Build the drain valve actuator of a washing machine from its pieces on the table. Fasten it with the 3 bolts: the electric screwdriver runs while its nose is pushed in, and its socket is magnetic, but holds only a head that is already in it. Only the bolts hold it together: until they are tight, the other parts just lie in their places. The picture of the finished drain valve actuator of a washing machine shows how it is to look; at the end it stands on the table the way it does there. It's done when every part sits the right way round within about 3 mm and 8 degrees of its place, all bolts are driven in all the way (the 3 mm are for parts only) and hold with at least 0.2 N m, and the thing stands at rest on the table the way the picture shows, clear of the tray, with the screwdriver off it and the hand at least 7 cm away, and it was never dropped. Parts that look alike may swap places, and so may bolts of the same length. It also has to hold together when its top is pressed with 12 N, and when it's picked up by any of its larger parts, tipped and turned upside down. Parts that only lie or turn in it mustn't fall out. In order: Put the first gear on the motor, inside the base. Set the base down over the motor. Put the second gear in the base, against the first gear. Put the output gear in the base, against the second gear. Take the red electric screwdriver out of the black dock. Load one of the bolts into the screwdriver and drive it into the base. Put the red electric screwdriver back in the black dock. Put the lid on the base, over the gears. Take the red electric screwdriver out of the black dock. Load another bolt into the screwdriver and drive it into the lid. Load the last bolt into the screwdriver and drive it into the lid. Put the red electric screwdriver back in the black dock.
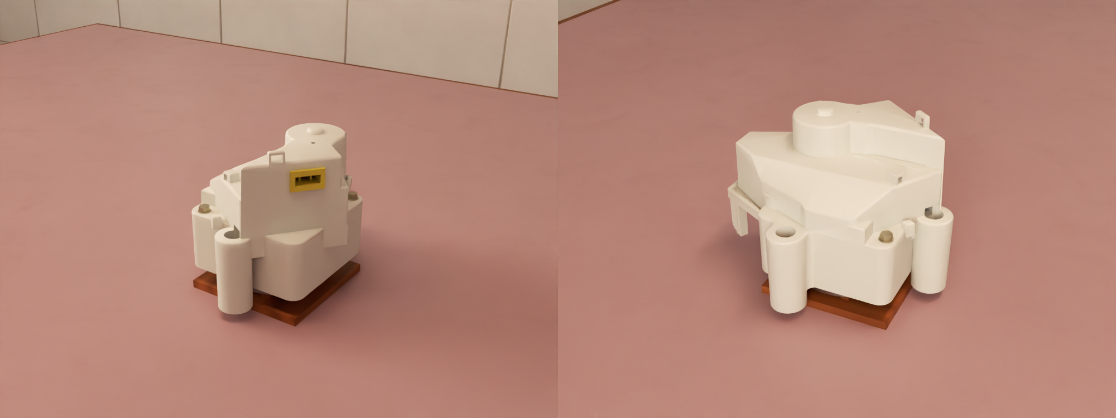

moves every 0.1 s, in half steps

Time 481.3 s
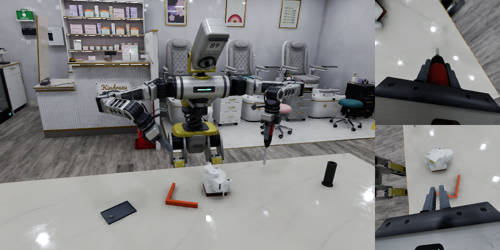C520 R485608474561578513520500402010e407574523 L600614521500600500568500573033e647565575

hold
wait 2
R499500502 B497500497
R491500504501502498500 L495498493500502500500 B487500486
R473500508501508498500 L482496483500506500500 B473501470
R453498516498512499500 L468494476500510500500 B459502454
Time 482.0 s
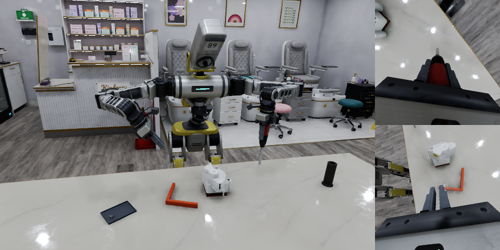C520 R472609484562578507510501401010e402573536 L591615521500600500574500567033e645565572

R445496523498512499500 L463494471498512499500 B449502443
R452498522500510500500 L464496474498512499500 B443503437
R468498517500508500500 L473498483500508500500 B442503437
R486498509 L488498493 B446503441
R504500500 L504498502 B455503449
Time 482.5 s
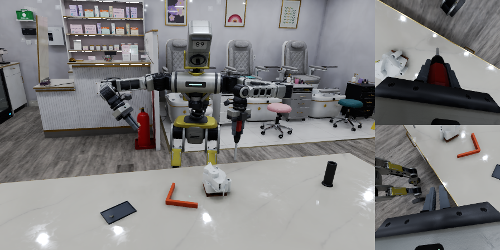C520 R438608534562578488480500402010e386570605 L563614533500600500591500542033e628565565

R520502488500496500500 L518498505500496500500 B466502461
R534502475502490501500 L533500511500492500500 B480501477
R541502465502488501500 L542500515500488500500 B496500492
R542502464500488500500 L543500516500488500500 B514500500
R533502472500490500500 L532500512502490501500 B530500502
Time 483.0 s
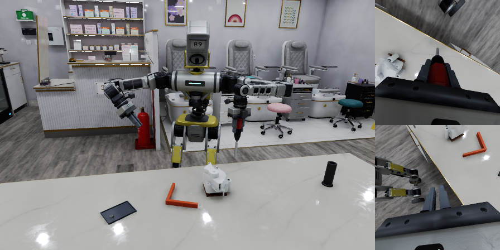C520 R443608535562578489483500401010e388573612 L567614538500600499590500544033e630565572

R516502483 L517500507 B542500501
R506502492502498501500 L506500501 B550500500
R499500497 L500498500 B553500499
R498500499 B550499499
B541499500
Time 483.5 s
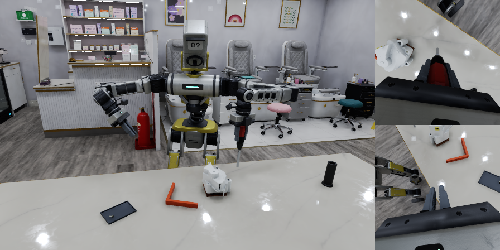C520 R440608507562578491485501401010e385574583 L564615512500600500589500545033e628565548

R501498503498500499500 L501496503 B528500500
R503498504 B512501501
R506498501 L506496506498498499500 B503500508
R517498493500496500500 L516496513498494499500 B503500523
R532500478500490500500 L529498518500490500500 B508500540
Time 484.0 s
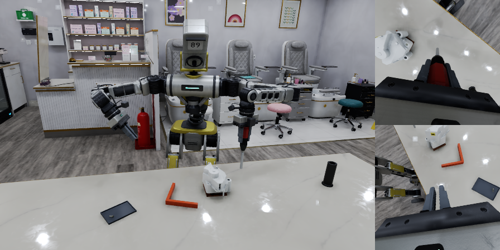C520 R446608496563578495492500400010e385575569 L570614510500600499586500552033e630565546

R546502470500488500500 L539500521502488501500 B513501554
R545500474499488502500 L538500527500488500500 B516501562
R536500483499490502500 L528498524500490500500 B516501565
R523500492500494500500 L513498514 B515501562
R503500499500500500500 L501498503 B513500554
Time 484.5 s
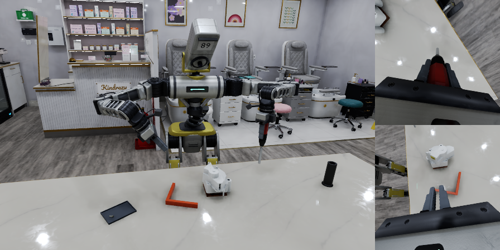C520 R482608473561578515524500403010e404577524 L596614524500600500565500576033e641565577

R484500505500504500500 L490498490500504500500 B510500540
R463500510500508500500 L478496477500508500500 B506500524
R450498512500512500500 L472496467500512500500
R448498513500514500500 L471498464500512500500
R458500511498510499500 L475498471498510499500e493494458
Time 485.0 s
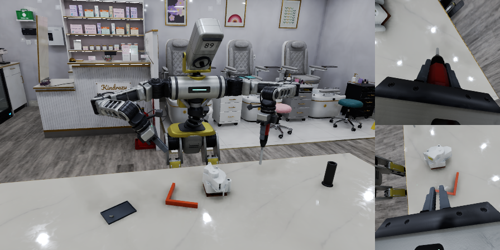C520 R479608472561578513520500402010e403575520 L594614520500600500567500574033e642565575

R477500506498506499500 L486498484
R492500502
R497500501 L498498499
hold
hold
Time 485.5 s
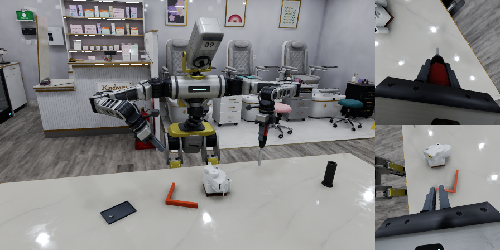C520 R477608472562578512519500402010e400574523 L593614518500600500568500573033e641564572

R500500500
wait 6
R498502499
R491506495501502503500
R481514490501504507500
R465526481502506513500
R450540475504508518500
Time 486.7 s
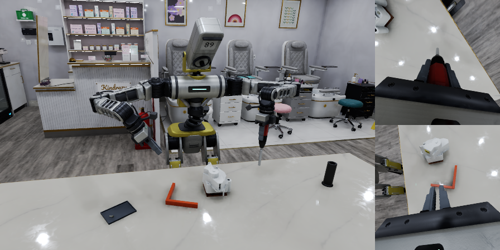C520 R473611470558581511516502401010e400574523 L593614519500600499568500573033e641564572

R438550467503510524500
R429556462502512526500
R424560459502514526500
R422560459501514528500
R422558459501514528500
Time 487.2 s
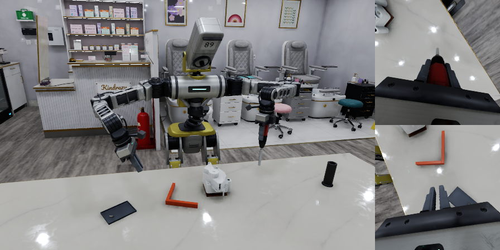C520 R454627460538592508504507400010e402576521 L593614518500600499568500573033e641564572

R425558458499516527500
R424558459498516529500
R424558459498516529500
R425556458498516526500
R427554459496514525500
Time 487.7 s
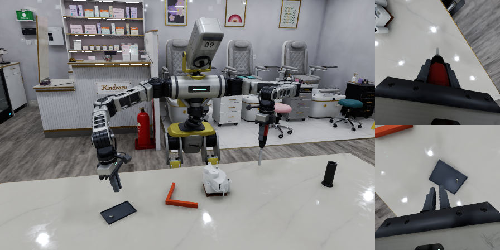C520 R433642448515599503487505401010e408579516 L593614518500600499568500573033e641564572

R435548465495512522500
R449538473497510519500
R466524482498508512500
R482514488496504507500
R491506495498502504500
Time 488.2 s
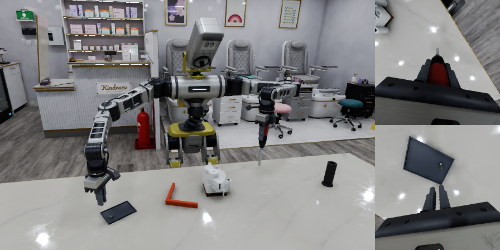C520 R420651442501600500478500402010e413581512 L593614518500600500568500573033e641564572

hold
hold
hold
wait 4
R498500499
hold
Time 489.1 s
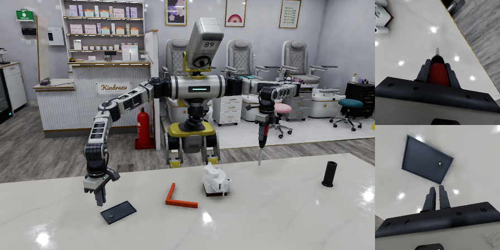C520 R420652442500600500478500402010e413581512 L593614518500600500568500573033e641564572

hold
hold
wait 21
R504502497500500500503
R511506492500502500503
R523510483499502502495
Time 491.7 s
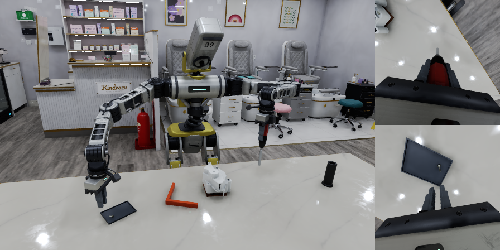C520 R422652440500600500477500403013e415582511 L593614518500600500568500573033e641564572

R533516472499504502500
R536522471500504500500
R524526481
R512524490500502500500
R504520497
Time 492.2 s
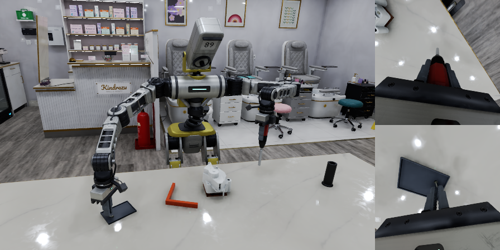C520 R428658435500600500475500403006e425585505 L593614518500600500568500573033e641564572

R503514499
R505506498
R511500497
R511498497
R511500497
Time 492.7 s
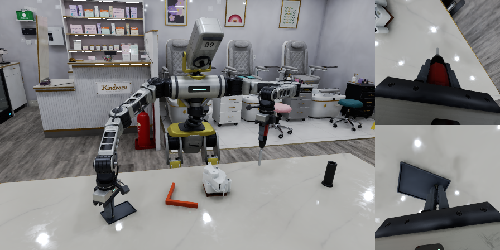C520 R430660435500600500475500403006e427586504 L593614518500600500568500573033e641564572

R511500497
R508500498500500500503
R502502501
R497506501
R497510501
